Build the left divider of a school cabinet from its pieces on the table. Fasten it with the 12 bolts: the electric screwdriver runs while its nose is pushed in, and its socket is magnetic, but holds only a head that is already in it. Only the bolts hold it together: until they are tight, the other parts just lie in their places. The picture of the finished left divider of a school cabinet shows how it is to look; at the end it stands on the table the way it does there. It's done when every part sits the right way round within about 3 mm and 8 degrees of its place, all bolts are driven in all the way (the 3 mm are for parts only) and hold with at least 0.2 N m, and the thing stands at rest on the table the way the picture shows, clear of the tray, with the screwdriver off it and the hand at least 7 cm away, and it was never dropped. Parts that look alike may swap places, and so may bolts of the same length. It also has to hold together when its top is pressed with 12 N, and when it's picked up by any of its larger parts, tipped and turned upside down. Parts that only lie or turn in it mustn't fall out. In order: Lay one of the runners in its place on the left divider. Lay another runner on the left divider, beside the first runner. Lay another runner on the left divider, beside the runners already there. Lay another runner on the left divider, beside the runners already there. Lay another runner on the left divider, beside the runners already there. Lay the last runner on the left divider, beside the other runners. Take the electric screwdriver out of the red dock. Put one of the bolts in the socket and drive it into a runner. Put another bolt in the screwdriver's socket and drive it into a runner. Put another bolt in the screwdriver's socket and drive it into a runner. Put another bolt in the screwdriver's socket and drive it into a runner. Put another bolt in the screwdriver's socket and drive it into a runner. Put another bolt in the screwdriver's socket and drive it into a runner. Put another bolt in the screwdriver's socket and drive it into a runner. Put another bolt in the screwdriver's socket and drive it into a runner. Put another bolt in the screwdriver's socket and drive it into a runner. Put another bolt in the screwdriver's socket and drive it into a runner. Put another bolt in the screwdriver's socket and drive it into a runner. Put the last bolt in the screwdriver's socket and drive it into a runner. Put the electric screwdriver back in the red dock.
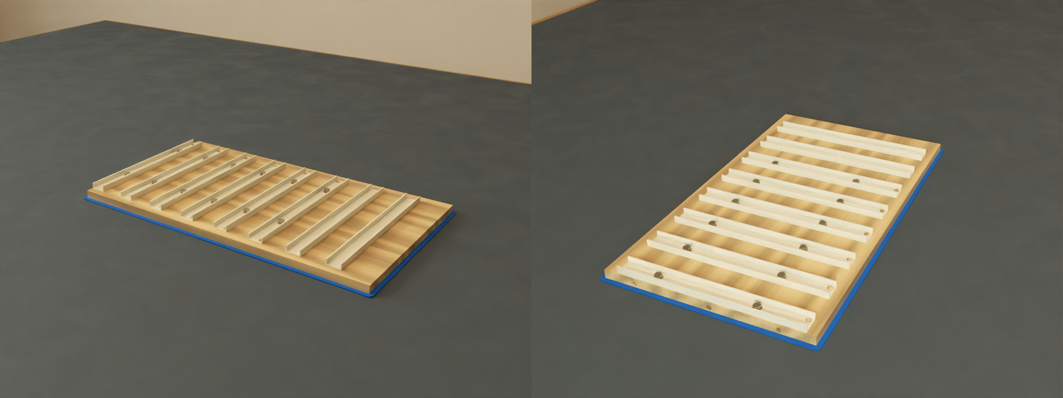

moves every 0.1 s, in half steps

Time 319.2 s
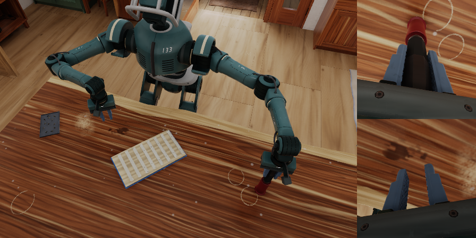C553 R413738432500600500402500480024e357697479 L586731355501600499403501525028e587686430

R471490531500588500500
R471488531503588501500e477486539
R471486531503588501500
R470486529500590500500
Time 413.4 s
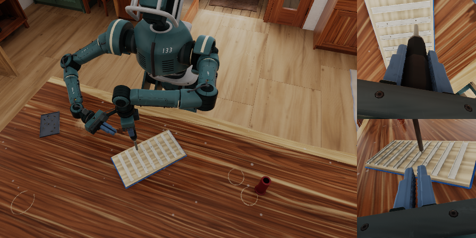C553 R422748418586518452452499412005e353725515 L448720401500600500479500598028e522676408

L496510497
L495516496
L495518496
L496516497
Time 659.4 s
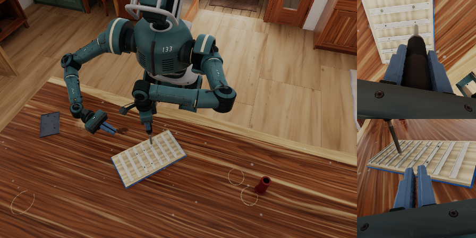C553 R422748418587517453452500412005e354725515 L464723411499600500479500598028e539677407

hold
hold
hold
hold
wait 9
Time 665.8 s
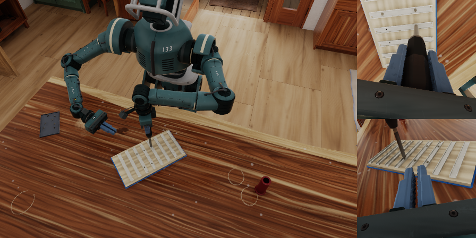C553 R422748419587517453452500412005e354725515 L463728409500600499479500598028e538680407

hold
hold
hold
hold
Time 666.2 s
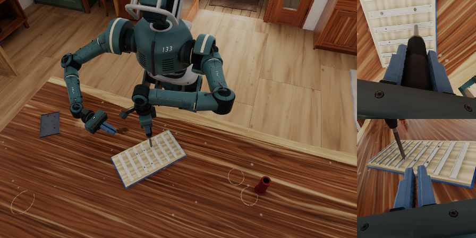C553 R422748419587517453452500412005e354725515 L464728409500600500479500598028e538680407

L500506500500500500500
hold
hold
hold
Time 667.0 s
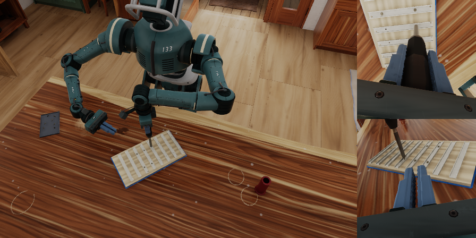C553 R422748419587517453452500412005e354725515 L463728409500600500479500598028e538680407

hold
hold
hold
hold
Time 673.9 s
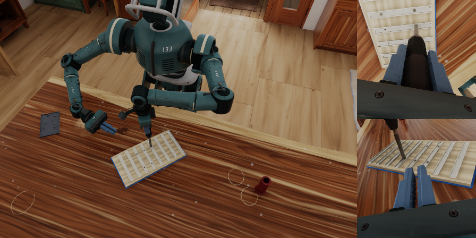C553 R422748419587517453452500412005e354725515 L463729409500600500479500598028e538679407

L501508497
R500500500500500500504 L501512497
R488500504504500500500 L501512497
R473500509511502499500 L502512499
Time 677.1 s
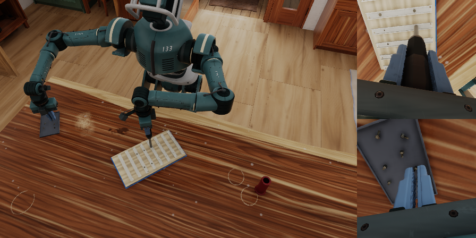C553 R336760448501600499598500520005e345695522 L463730409500600501479499598028e538680407

R467528510
R484528504501502502500
R496520500
R499508498
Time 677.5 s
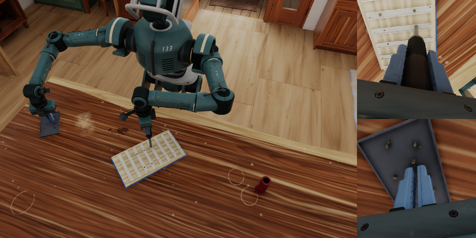C553 R331765450499600500599501516005e345696522 L463730409500600501479499598028e538680407

hold
hold
hold
hold
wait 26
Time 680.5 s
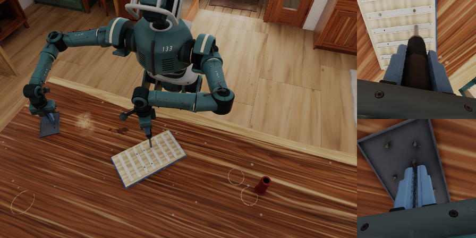C553 R331765449499600499599501516005e345696522 L463730409500600501479499598028e538680407

hold
hold
hold
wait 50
R499506498
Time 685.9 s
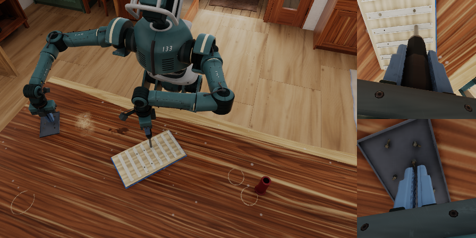C553 R331765449499600499599501516005e345696522 L463730409500600501479499598028e538680407

R496514497
R496518497
R497512499
R498506501
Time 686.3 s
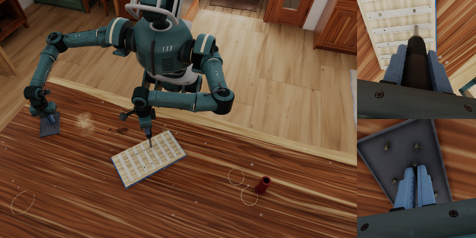C553 R331768449499600499599501516005e345697521 L463730409500600501479499598028e538680407

hold
hold
R500502500500500500495
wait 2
R497502499
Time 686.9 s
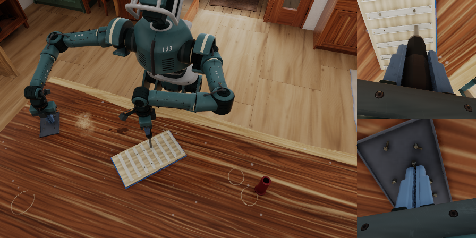C553 R331768449499600499599501516002e345697521 L463730409500600501479499598028e538680407

hold
hold
hold
hold
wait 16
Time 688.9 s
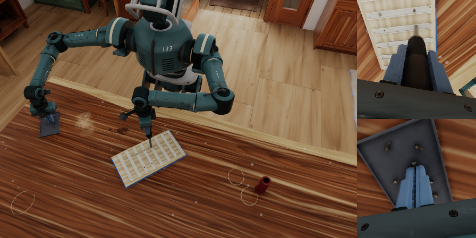C553 R331768449499600499599501516002e345697521 L463730409500600501479499598028e538680407

hold
R501498497 L501508497
R503484496 L500494496
R507470496500498500500 L497474495499498498500
R519462497498490496500 L494456496499490498500
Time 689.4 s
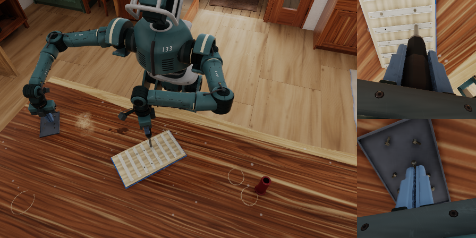C553 R332763449499600499598501517002e345696522 L463727409501600501478499597028e538679407

R533464494497482495500 L483442502497480499500
R543474487495472491500 L469448509498460501500
R552482482493462490500e499490498 L456458511500438500500
R556486482489452488500 L447464516500422500500
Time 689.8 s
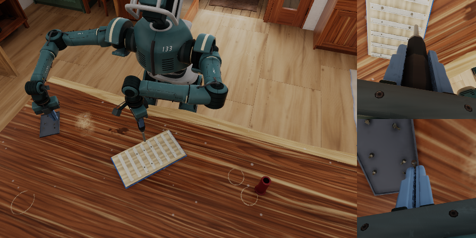C553 R340758446505600496593497536002e345694522 L457717410501600501451500587028e531672408

R558486482484442486500 L442470518499416498500
R557490480478430484500 L438474520497412499500
R554490479474422484500 L439474518498410501500
R556490478468420485500 L443470516498412501500
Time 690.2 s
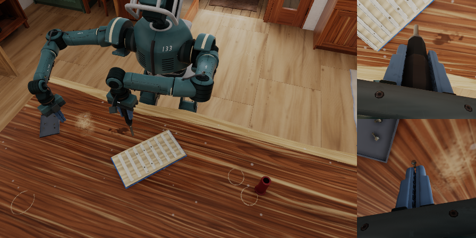C553 R352756442521597488562496578002e345694523 L443711414501600500408501539028e518666410

R556492478462418488500 L446470514500414500500
R556492478459418490500 L445474515500416500500
R557492480455420491500 L443476516498426501500
R558492482450422494500 L441474517498444501500
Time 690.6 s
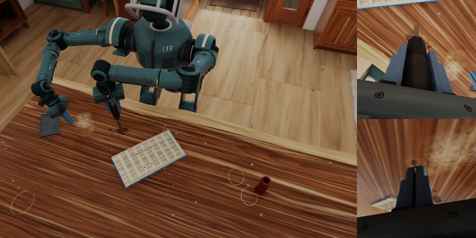C553 R366754437541588477500525597002e345695524 L429705417500600500404500473028e506661415

R556492482446424496500 L446478517500464500500
R555492481443428498500 L462492513500484500500
R555494481439430500500 L477504507
R553494482434434502500 L490504503
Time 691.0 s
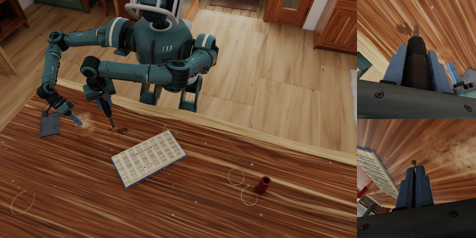C553 R379752432558575468455562564002e345698524 L422704419501600500407501463028e497659420

R553492482432438503500e500508500 L496500502
R554492483428440505500 Le502496504
R556492482426444509500
R555492481424448510500
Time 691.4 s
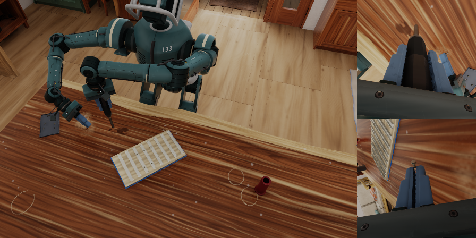C553 R391751428571558460437577499002e346700524 L422704420500600500407500463028e496659421

R555492481420452510500
R553494482418458511500 L500500500500498500500
R554496483419462512500
R554496483421468513500
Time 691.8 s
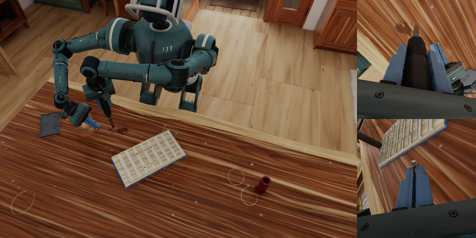C553 R403749424581538455441553439002e347708521 L422704420500600500407500462028e496659421

R553496482426474513500
R552496482434478511500
R548496484446484508500
R551498485456490507500e513534482
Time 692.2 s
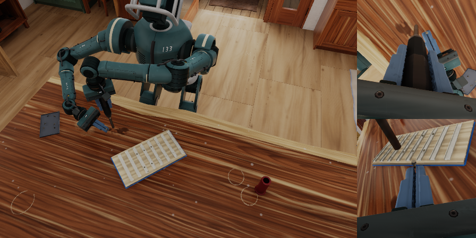C553 R414748421586522453450514415002e351718518 L422704420500600500407500462028e496659421

R548500484467494506500
R542500485478496505500
R530500489487498502500
R515500494494498501500
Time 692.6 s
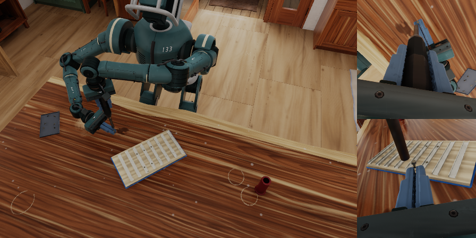C553 R422748418586517453452500412002e353723515 L422704420500600500407500462028e496659421

hold
hold
hold
hold
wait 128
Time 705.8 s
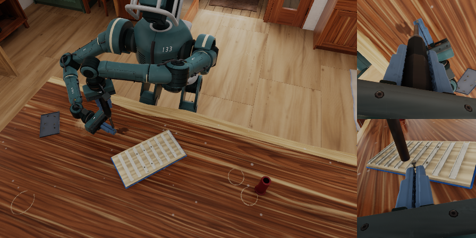C553 R422748418587517453452500412002e353724514 L422704420500600500407500462028e496659421

hold
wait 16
R491498505
R477496512
R454494519500500504500
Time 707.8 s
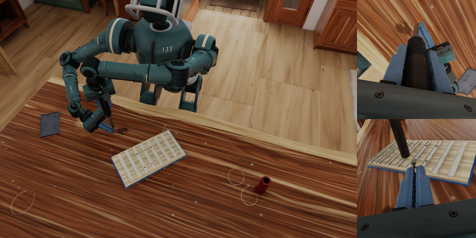C553 R420748419586517453452500412002e353723516 L422704420500600500407500462028e496659421

R431494519500500509500
R414496517501498520500
R403500516501494533500
R396506517500490549500
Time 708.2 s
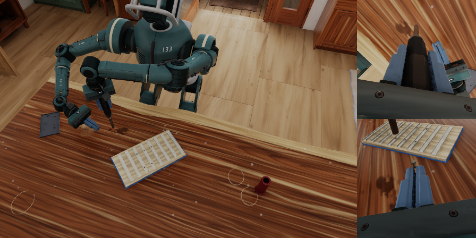C553 R399747424583534455456490411002e349714521 L422704420500600500407500462028e496659421

R391512520502486562500
R388516519505484567500
R387518517506480569500
R389522516510476567500
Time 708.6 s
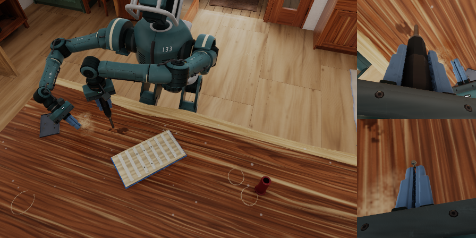C553 R375751427561572467477476406002e347705521 L422704420500600500407500462028e496659421

R390524518511474566500
R388528519515472564500
R387530520517470563500
R387530517518468558500
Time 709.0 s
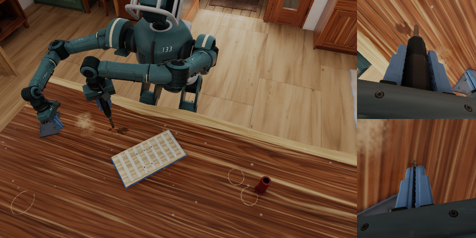C553 R354756431530594483504481402002e346704515 L422704420500600500407500462028e496659421

R387530517520470553500e501494463
R406530514518476540500
R435532509512482528500
R464534505508490516500
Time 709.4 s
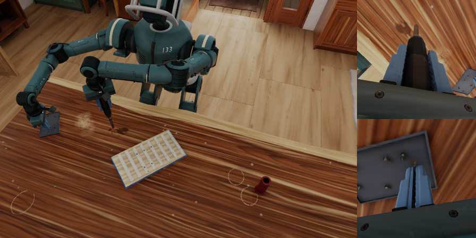C553 R332763434501600499526499403002e347703509 L422704420500600500407500462028e496660421

R486528503504496507500
R498522501
R500518500
hold
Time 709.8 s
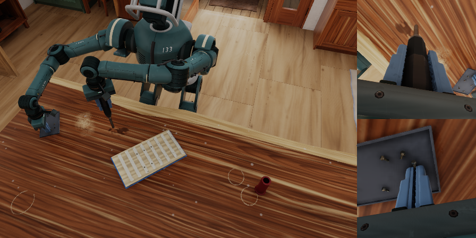C553 R331767434499600500527500404002e347705507 L422704420500600500407500462028e496660421

R502504499500500500514
R502500499500500500508
hold
R500496500
